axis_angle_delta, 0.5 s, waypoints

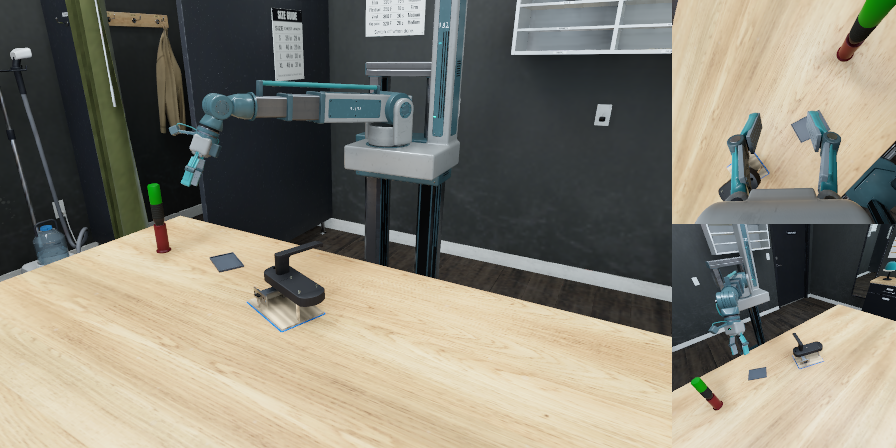R 724 -299 1031, 41 -20 -89, -81 -52 -26, 58. Base. Camera 1584 741 1378, -79 -50 -35, -53 85 -2

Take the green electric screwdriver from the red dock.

position: -1.8 -19.9 -1.5; rotation: 0.49 0.74 -0.46 30.6
base: 0.0 0.0 0.0
